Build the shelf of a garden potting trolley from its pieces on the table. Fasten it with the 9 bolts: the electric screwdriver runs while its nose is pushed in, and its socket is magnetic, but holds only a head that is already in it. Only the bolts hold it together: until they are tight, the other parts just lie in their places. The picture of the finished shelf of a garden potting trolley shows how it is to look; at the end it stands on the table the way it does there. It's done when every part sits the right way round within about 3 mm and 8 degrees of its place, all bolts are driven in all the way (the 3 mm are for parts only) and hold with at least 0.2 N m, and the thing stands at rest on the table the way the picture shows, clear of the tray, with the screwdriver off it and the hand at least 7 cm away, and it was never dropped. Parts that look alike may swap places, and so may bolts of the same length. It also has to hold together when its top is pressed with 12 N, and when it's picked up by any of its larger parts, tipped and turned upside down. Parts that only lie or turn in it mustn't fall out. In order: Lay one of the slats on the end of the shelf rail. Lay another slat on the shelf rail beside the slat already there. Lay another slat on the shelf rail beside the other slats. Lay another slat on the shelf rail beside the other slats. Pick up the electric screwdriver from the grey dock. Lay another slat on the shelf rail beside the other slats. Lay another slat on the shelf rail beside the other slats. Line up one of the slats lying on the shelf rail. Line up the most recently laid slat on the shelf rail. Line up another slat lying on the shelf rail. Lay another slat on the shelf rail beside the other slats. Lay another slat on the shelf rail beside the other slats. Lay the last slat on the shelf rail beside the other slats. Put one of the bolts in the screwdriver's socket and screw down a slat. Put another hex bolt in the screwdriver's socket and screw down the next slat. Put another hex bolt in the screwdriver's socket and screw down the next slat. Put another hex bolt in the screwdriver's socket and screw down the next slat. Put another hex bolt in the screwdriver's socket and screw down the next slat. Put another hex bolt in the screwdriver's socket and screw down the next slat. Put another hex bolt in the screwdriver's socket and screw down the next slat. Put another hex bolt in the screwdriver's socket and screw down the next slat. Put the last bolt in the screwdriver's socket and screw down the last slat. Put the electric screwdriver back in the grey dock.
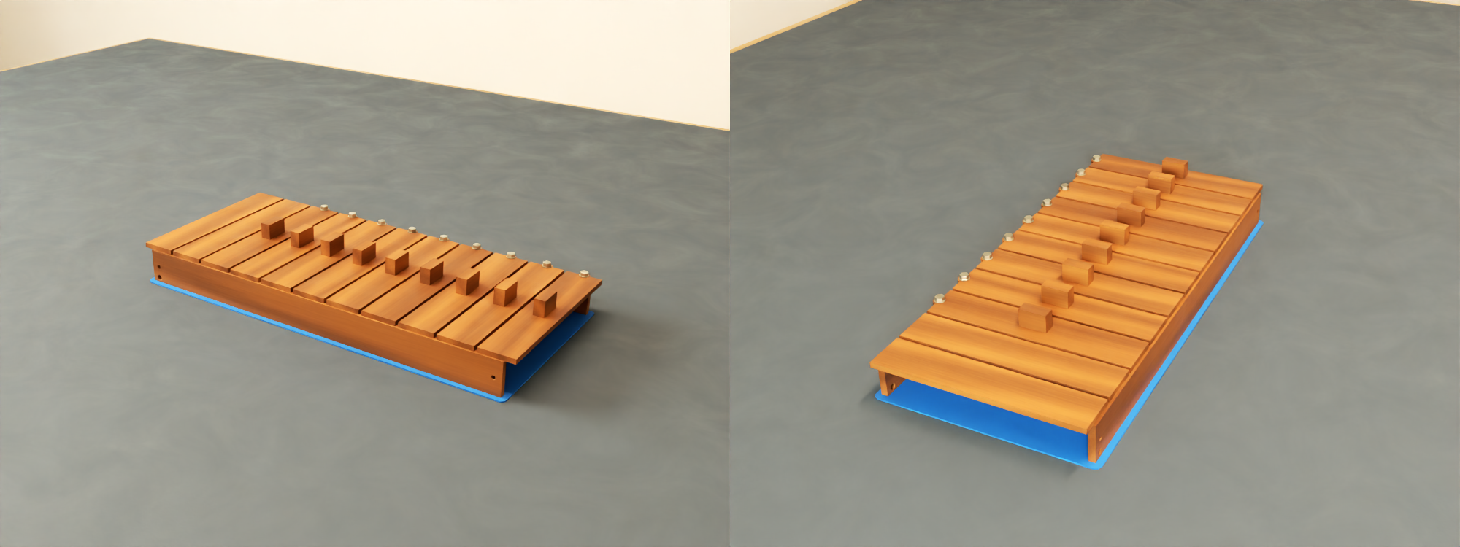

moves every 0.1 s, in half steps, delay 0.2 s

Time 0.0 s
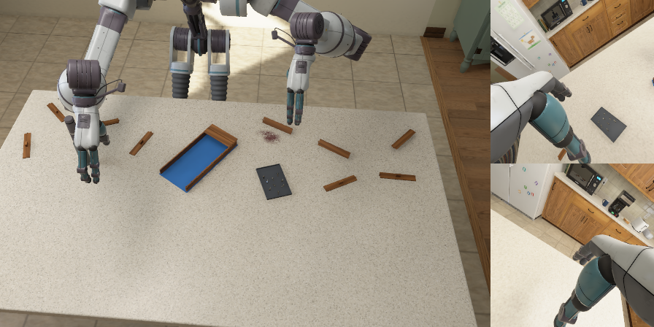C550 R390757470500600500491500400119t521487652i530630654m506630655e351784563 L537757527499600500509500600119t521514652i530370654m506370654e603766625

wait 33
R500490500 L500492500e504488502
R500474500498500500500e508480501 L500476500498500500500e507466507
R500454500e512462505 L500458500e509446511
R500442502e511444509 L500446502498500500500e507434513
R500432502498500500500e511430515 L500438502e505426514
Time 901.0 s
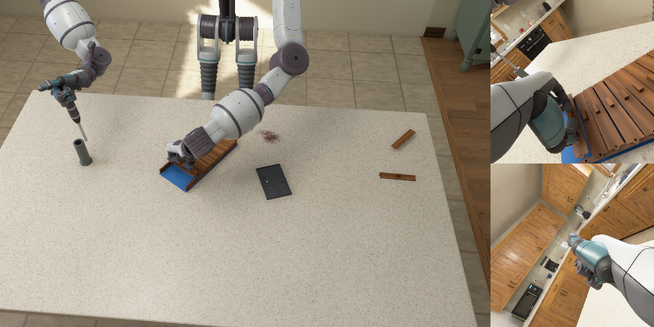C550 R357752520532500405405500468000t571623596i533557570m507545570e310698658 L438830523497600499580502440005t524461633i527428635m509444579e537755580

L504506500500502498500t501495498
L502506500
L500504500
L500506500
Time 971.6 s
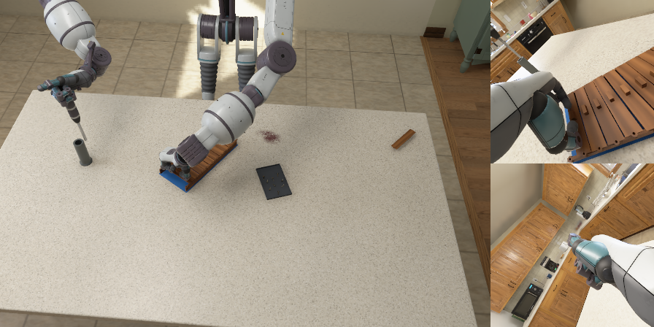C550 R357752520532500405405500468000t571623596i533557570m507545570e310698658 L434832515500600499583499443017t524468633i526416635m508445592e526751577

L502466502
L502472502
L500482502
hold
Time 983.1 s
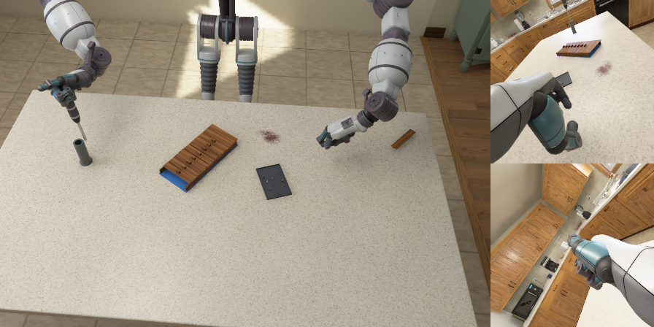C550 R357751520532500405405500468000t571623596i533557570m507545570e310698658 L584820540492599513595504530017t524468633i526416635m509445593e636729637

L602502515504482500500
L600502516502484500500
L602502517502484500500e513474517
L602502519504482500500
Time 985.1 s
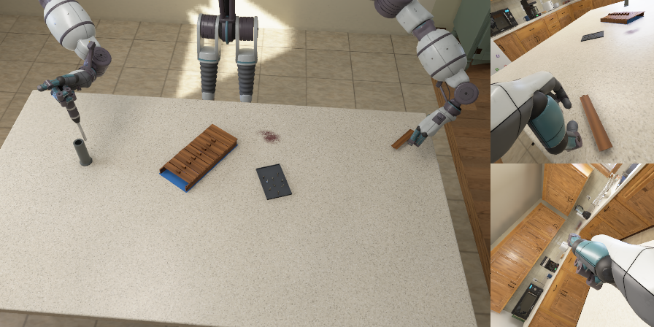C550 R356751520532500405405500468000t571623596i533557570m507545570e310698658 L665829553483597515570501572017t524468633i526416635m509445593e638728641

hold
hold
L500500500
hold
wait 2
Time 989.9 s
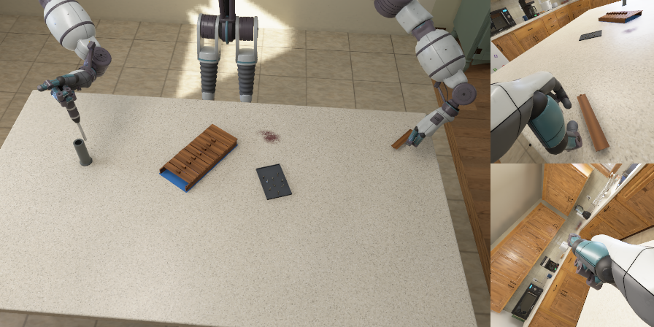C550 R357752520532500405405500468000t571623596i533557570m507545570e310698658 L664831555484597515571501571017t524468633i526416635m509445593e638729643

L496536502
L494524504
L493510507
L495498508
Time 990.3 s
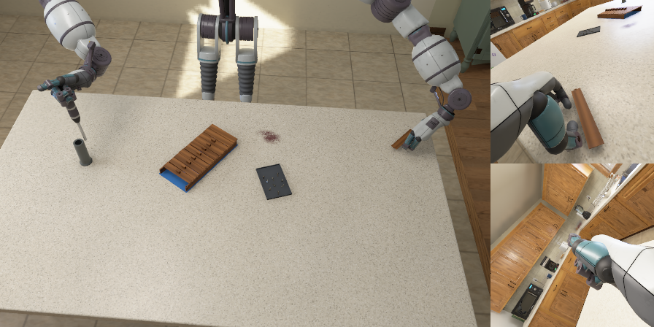C550 R357752520532500405405500468000t571623596i533557570m507545570e310698658 L663838556483597515570501571017t524468633i526416635m509445593e635734641

L493494509
L495494508
L495494508
L493494507
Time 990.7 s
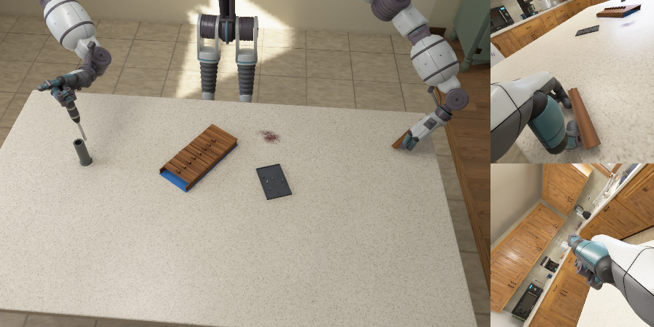C550 R357751521532500405405500468000t571623596i533557570m507545570e310698658 L662839557484597515571501571017t524468633i526416635m509445593e637733644

L493500509
L493502509
L495502508
L493500509
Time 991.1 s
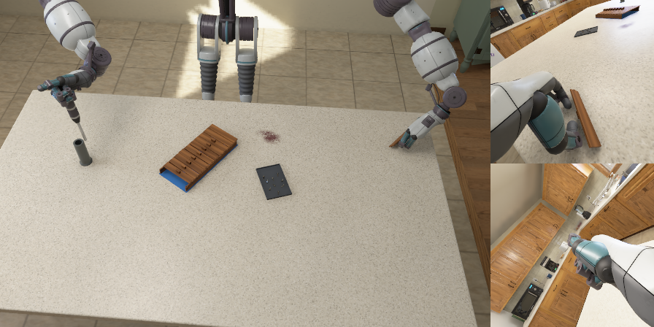C550 R357751520532500405405500468000t571623596i533557570m507545570e310698658 L660838559484597515570501571017t524468633i526416635m509445593e638730647

L491496509
L489494511
L489492513
L491492513
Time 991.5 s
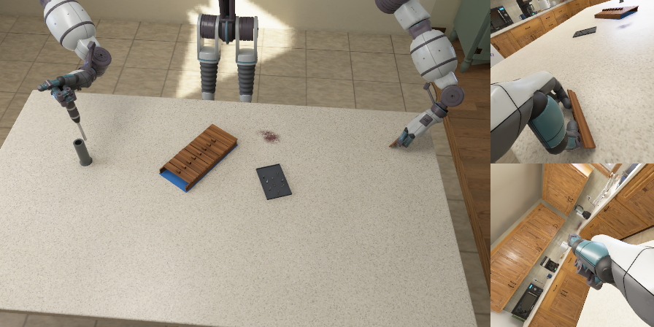C550 R357751520532500405405500468000t571623596i533557570m507545570e310698658 L658838561484597515570501571017t524468633i526416635m509445593e640728650

L489494511
L489496513
L491496513
L489496513
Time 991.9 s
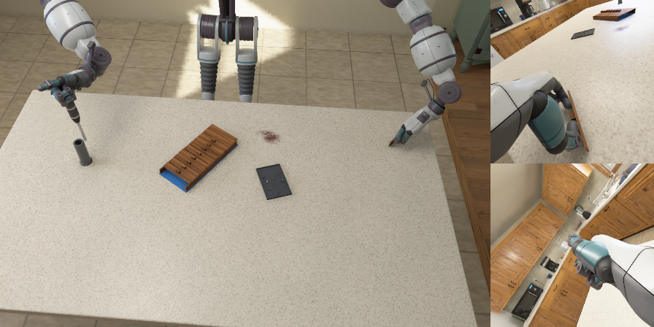C550 R356751520532500405405500468000t571623596i533557570m507545570e310698658 L656837564484597515571500571017t524468633i526416635m509445593e642724653

L489496513
L493486509
L496480502
L500478500
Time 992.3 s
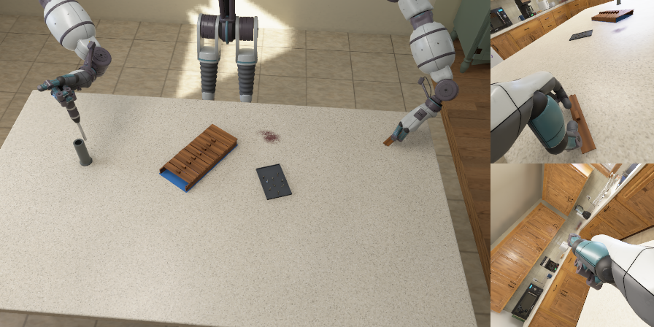C550 R357751520532500405405500468000t571623596i533557570m507545570e310698658 L654836566484597515571500571017t524468633i526416635m509445593e644721656

L500484498
hold
hold
hold
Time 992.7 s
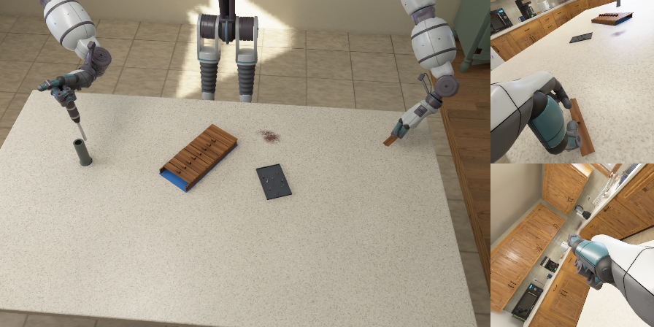C550 R356751520532500405405500468000t571623596i533557570m507545570e310698658 L653832567484597515570500571017t524468633i526416635m509445593e645717657

hold
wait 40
L500504502e500494496
L496514504500498500500
L494522504
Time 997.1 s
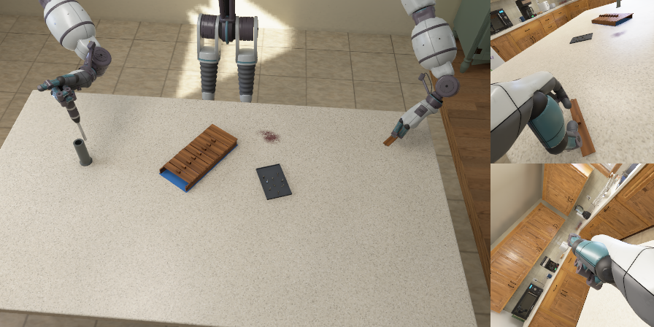C550 R357751520532500405405500468000t571623596i533557570m507545570e310698658 L653832566484597515571501571017t524468633i526416635m509445593e645717657

L493528509500498500500
L494526504500498500500
L496522504
L496514502
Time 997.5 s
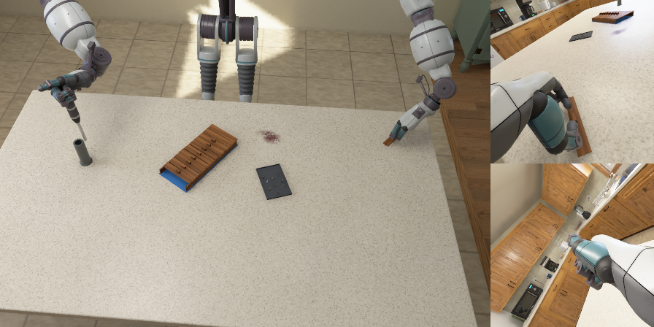C550 R357752520532500405405500468000t571623596i533557570m507545570e310698658 L652836567483597515570501572017t524468633i526416635m509445593e645718657

L500506502
hold
hold
L500500500t500497500i500503500
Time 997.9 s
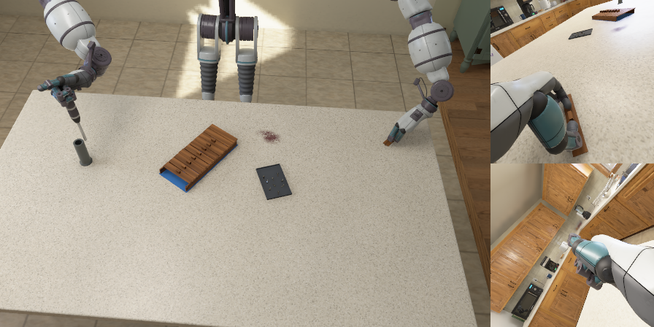C550 R357751520532500405405500468000t571623596i533557570m507545570e310698658 L652839568483597515569501572017t524468633i526416635m509445593e644720656

Lt500495500i500505500
Li500505500
Li501505500
Li501505500
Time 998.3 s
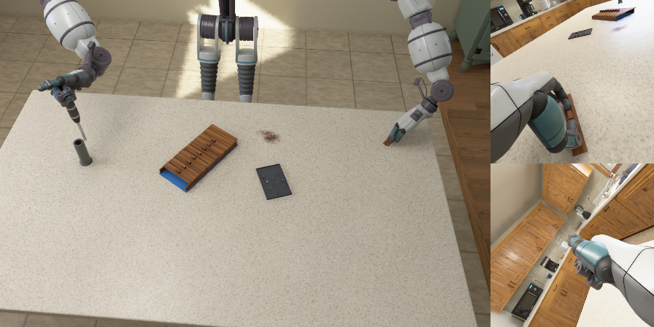C550 R357751520532500405405500468000t571623596i533557570m507545570e310698658 L652839568483597515569501572012t524465633i526419635m509445593e644720657

Lt500499500i501505500
Lt500498500i500505500
Lt500497500i500505500
Lt500501500i500501500
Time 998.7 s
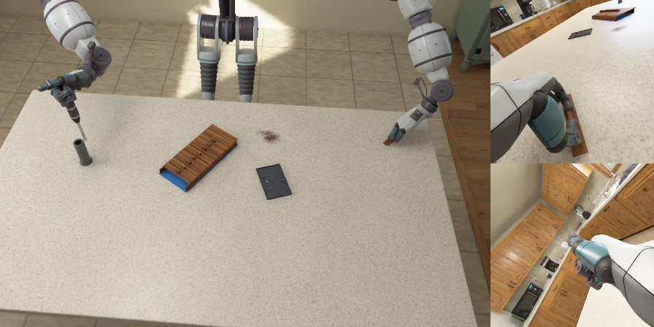C550 R357751520532500405405500468000t571623596i533557570m507545570e310698658 L652839568483597515569501572007t524462633i527425635m509445593e644720656

Lt500499499i500502499m500500499
Lt501496497i501503497m500501496
Lt501494497i501504497
Lt501495498m500500496
Lt501494499i501505498m500500496
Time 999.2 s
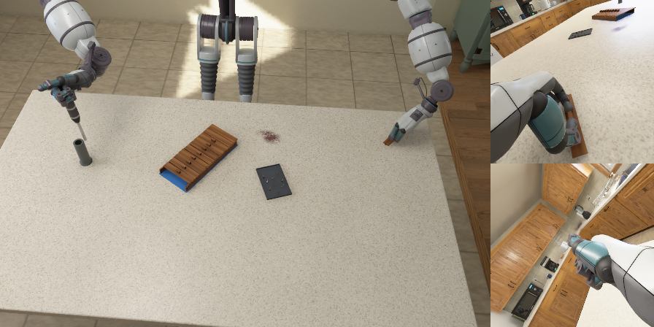C550 R357752520532500405405500468000t571623596i533557570m507545570e310698658 L652839568483597515569501572005t524462633i527427635m509446591e644720657

L500492500m500500496
L500480500t500495499m500500496
L500464500i501506498m500500496
L500446502m500500496
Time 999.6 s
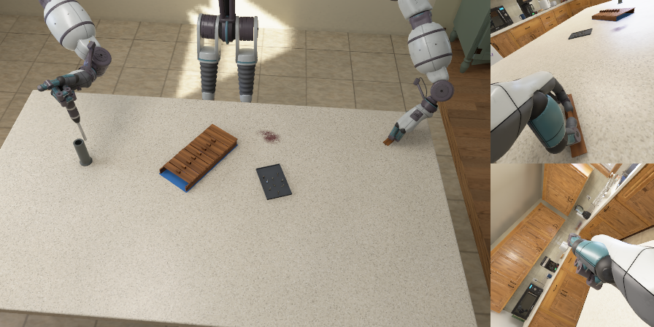C550 R357752520532500405405500468000t571623596i533557570m507545570e310698658 L652839568483597515569501572004t524460633i527427635m509446586e644720657

L500442500m500500496
L502456500m500499497
L500476500
Lm500498499
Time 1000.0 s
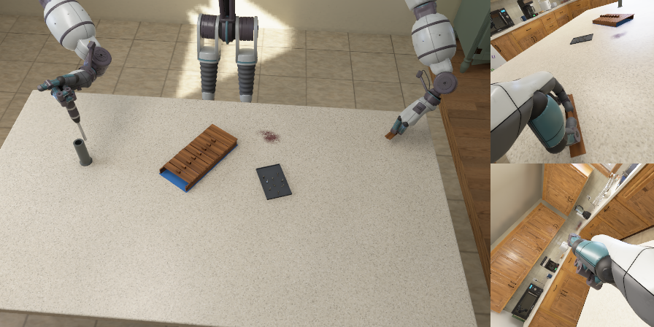C550 R357751520532500405405500468000t571623596i533557570m507545570e310698658 L652828568484598515569500572003t524460633i527427635m509446581e647710659

hold
hold
hold
hold
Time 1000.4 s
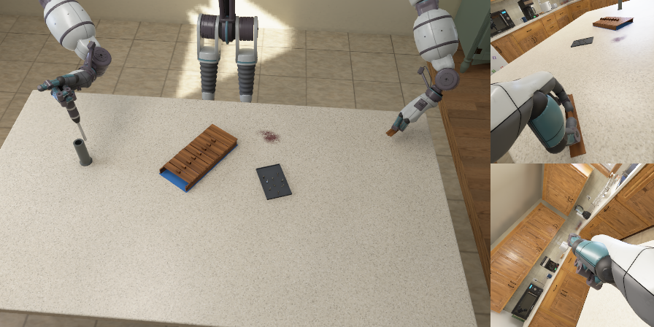C550 R357752520532500405405500468000t571623596i533557570m507545570e310698658 L652825568483597515569500572004t524461633i527427635m509444579e648708659

hold
hold
Lt501495498
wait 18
L496500500
L490498497500498500500
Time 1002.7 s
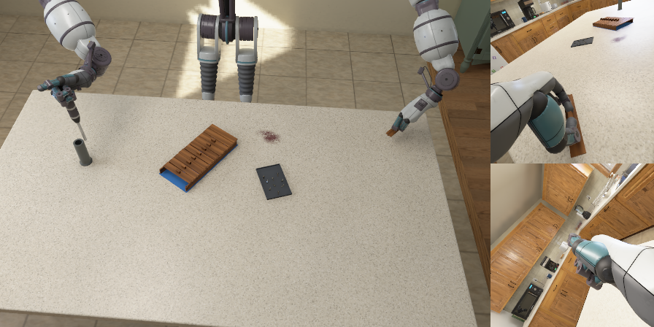C550 R357751520532500405405500468000t571623596i533557570m507545570e310698658 L652825568483597515569501572005t524460633i527427635m509444579e648708659

L477498494500494500500
L461500491500490500500
L445500487500488500500
L428496482498484500500
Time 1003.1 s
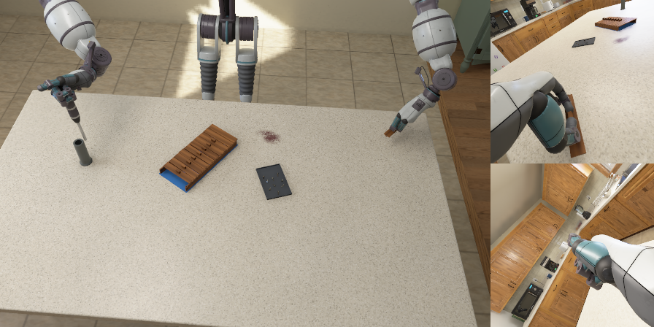C550 R357751520532500405405500468000t571623596i533557570m507545570e310698658 L648825567483597515567500574005t524460633i527427635m509444579e648706659

L416494477498480500500
L408496476498478500500
L401498474498478500500
L399498474498478500500
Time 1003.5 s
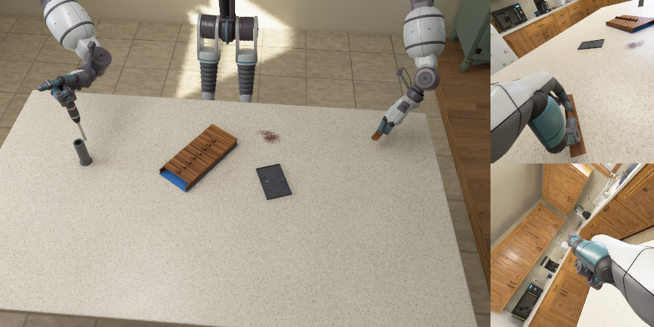C550 R357751520532500405405500468000t571623596i533557570m507545570e310698658 L632825563481597513557500582005t524460633i527427635m509444579e649701660

L404498476498478500500
L410498478498478500500
L418498479498480500500t501496499
L428498482498484500500
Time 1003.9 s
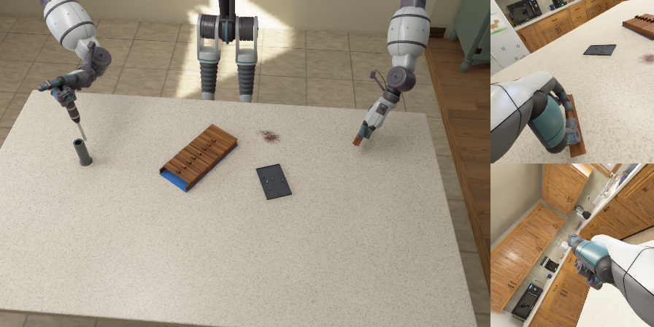C550 R357752520532500405405500468000t571623596i533557570m507545570e310698658 L611824557480598509542500591005t524460633i527427635m509444579e649699660

L439498485498486500500
L445498487500488500500
L445498487500488500500t501495498e497512488
L443498487500486500500
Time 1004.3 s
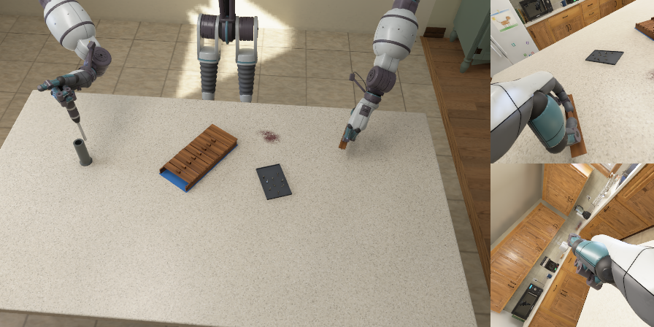C550 R357751520532500405405500468000t571623596i533557570m507545570e310698658 L595824553479598506531501595005t524461633i527428635m509444579e648702659

L443498487498486500500
L441496485498486500500
L426498482500484500500
L410498480500480500500e483564485
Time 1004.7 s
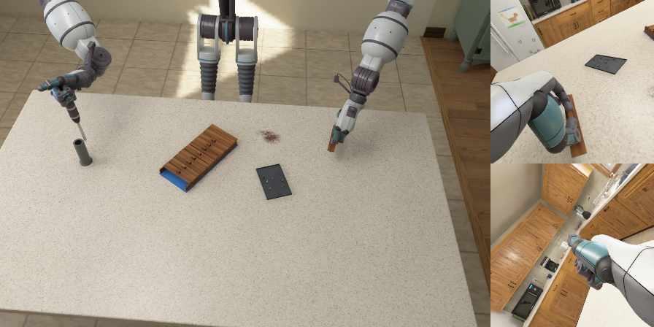C550 R356751520532500405405500468000t571623596i533557570m507545570e310699658 L583824550479598504522501598005t524461633i527428635m509444579e647707657

L402498476498478500500
L399496472498476498500
L399498474498476498500
L399496474498476498500e451600472
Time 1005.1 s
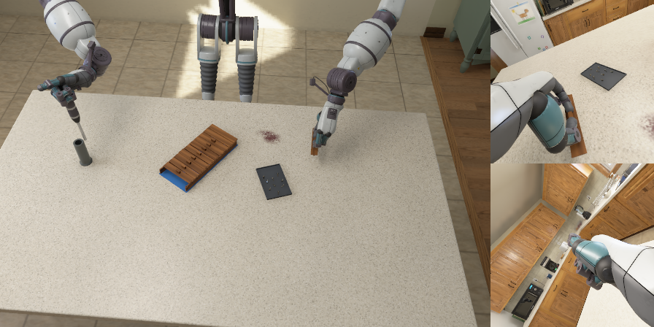C550 R357751520532500405405500468000t571623596i533557570m507545570e310698658 L563823545478598501507501600005t524461633i527428635m509444579e644720654

L399498474500478498500
L397498475500478498500
L398500477500476500500
L398500477498476500500
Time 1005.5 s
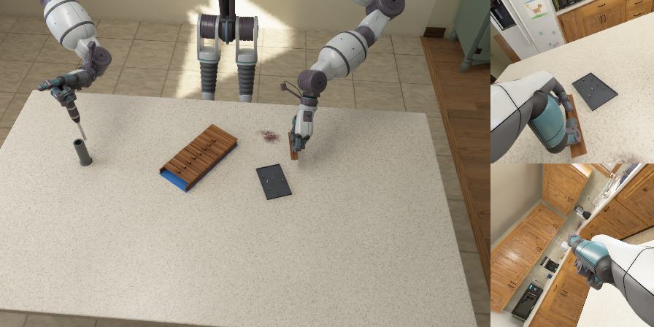C550 R357751520532500405405500468000t571623596i533557570m507545570e310698658 L542822539479598497489501599005t524461633i527428635m509444579e634741648

L399498474498478498500e408590454
L397498475500478498500
L397500475500478498500
L398502477500478498500e389568449
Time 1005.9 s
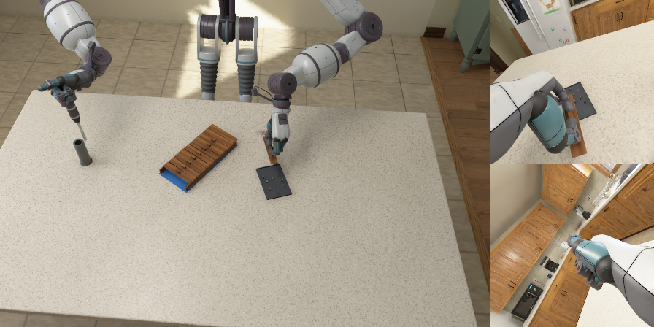C550 R357751520532500405405500468000t571623596i533557570m507545570e310698658 L520822533479597492472502596005t524461633i527428635m509444579e616763640

L398500477500476498500
L396500477500476498500
L396502477500478498500i501506497e378544452
L396500477500478498500
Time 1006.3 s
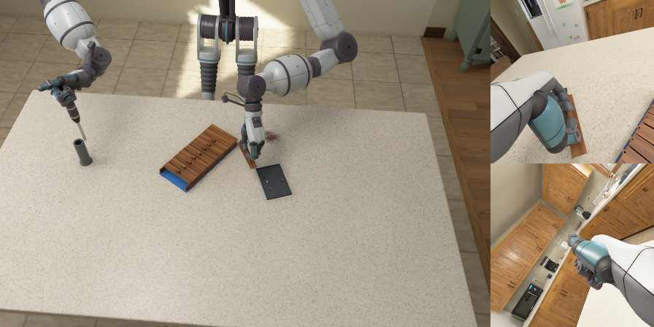C550 R357751520532500405405500468000t571623596i533557570m507545570e310698658 L498821528481597488455502589005t524461633i527428635m509444579e592778629

L398500477500478498500e376524454
L398500477500478498500
L398500477500478498500
L396500479500478498500e372502463
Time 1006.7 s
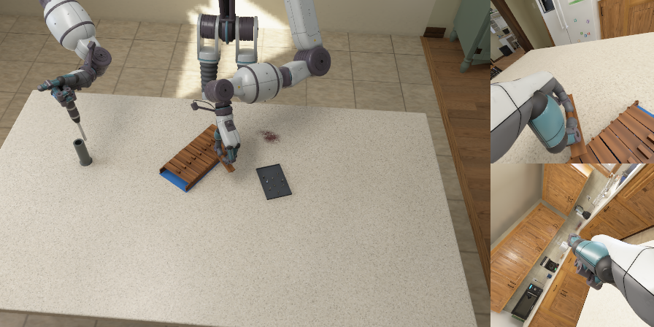C550 R357751520532500405405500468000t571623596i533557570m507545570e310698658 L476821522484598485441502580005t524461633i527428635m509444579e566786619

L396500477500478498500
L395498475498478498500
L398498477498478500500e373478471
L402500478500478500500
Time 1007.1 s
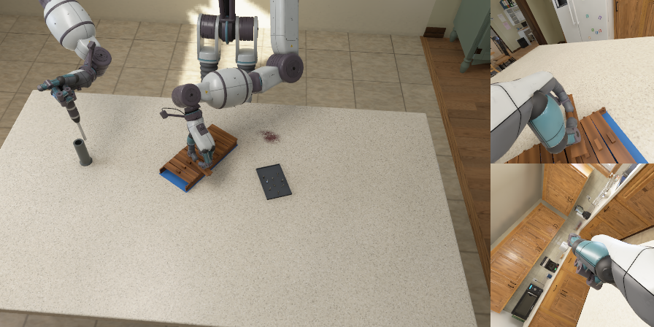C550 R357751520532500405405500468000t571623596i533557570m507545570e310698658 L454821517487598483428502569005t524461633i527428635m509444579e538787611

L420510481500482500500e411462463
L443526489500488500500e450460458
L473536492498494500500e485470467
L494538497e504482478
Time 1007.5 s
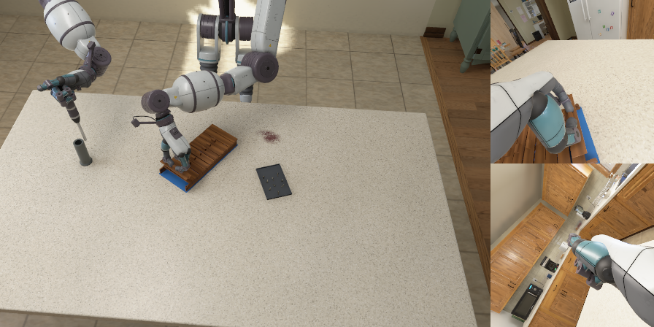C550 R356752521532500405405500468000t571623596i533557570m507545570e310698658 L434822512490598481418503557005t524461633i527428635m509444579e513780605

L502534502e509490485
L502522500
L500508498e503494494
L500506502502500500500
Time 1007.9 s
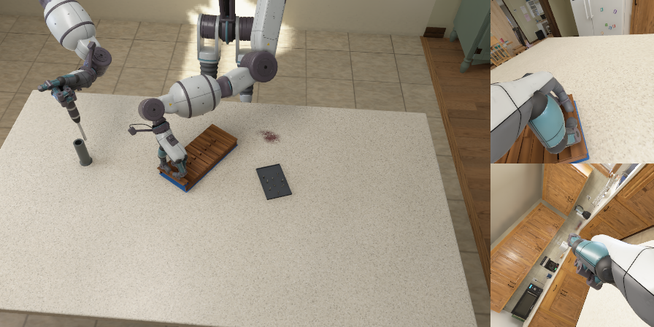C550 R357752520532500405405500468000t571623596i533557570m507545570e310698658 L432830511491598480417503556005t524461633i527428635m509444579e511776599

hold
hold
hold
hold
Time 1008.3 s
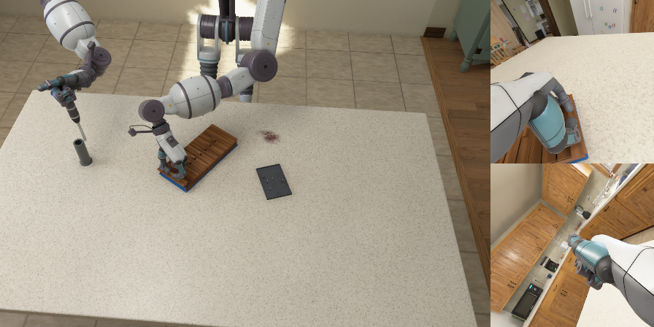C550 R356752520532500405405500468000t571623596i533557570m507545570e310698658 L432831511491598481417503556005t524461633i527428635m509444579e512775599

hold
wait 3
Lt501495499
hold
hold
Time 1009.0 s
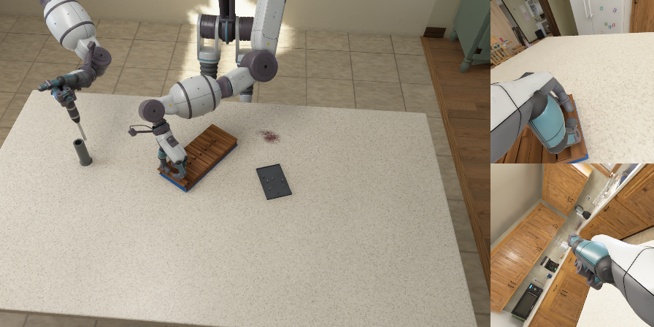C550 R357751520532500405405500468000t571623596i533557570m507545570e310698658 L432831511490598481417503556005t524461633i527428635m509444579e512775599

Lt501495498
hold
hold
hold
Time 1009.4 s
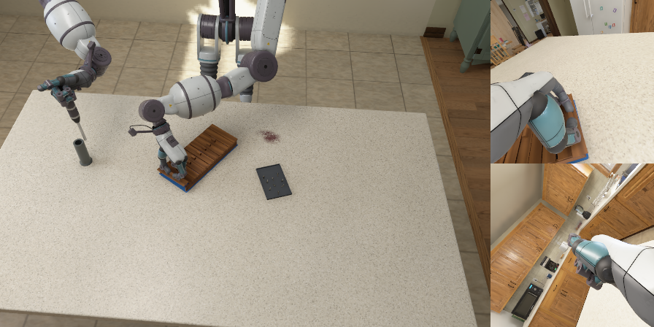C550 R357751520532500405405500468000t571623596i533557570m507545570e310698658 L432831511490598481417503556005t525461634i527428635m509444579e512775599

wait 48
L502500500
L502502498502502504500
L502506498
L502506498500502502500
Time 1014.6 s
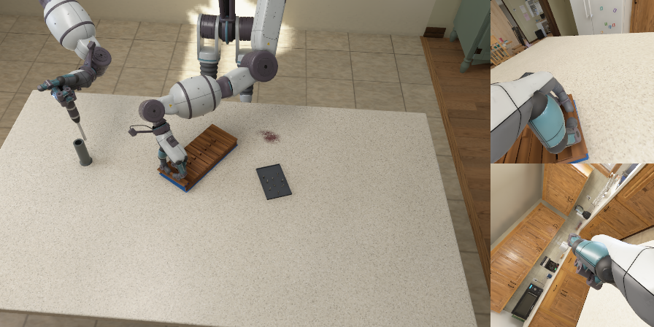C550 R356751520532500405405500468000t571623596i533557570m507545570e310698658 L432831511490598481417503556005t525461633i527428635m509444579e512775599

L500506500
L500506500
hold
Lt500495498
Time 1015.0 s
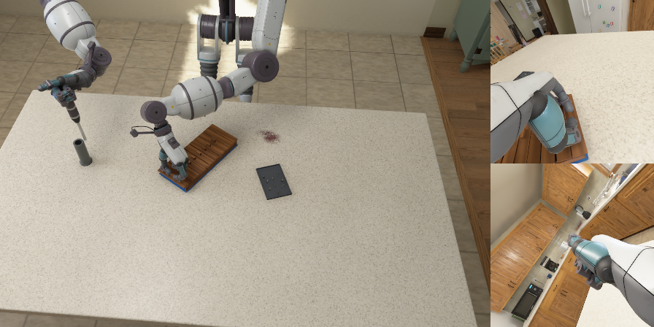C550 R357751520532500405405500468000t571623596i533557570m507545570e310698658 L432832511488598482418501557005t525461633i527428635m509444579e513775599

hold
hold
hold
hold
hold
hold
hold
hold
hold
hold
hold
hold
hold
hold
hold
hold
Li501505498
hold
hold
hold
L500502500
hold
hold
hold
hold
hold
hold
hold
hold
hold
hold
Lt501495498
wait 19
Lt500497499i500503499
Lt500499500i500501500
Lt500501500i500499500
hold
Lt500501500i500499500
Lt500501500i500499500
Lt500506500i499494500m500500501
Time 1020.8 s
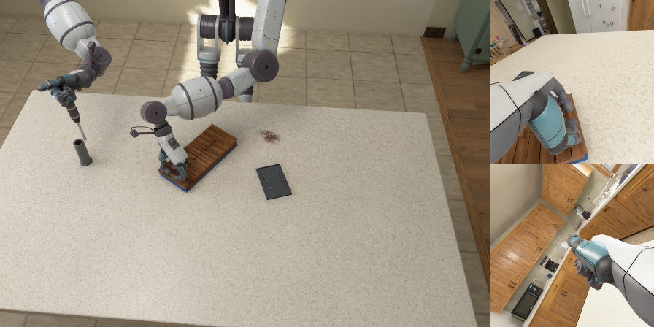C550 R357751520532500405405500468000t571623596i533557570m507545570e310698658 L432833511488598482418501557007t525462633i527426636m509444579e513775599

Lt500508499i498488499m500501506
Lt500509500i499491499m500500507
Lt500504501i499495500m500500507
L500496500t500499501m500500507
L500490500t499496499m500501506
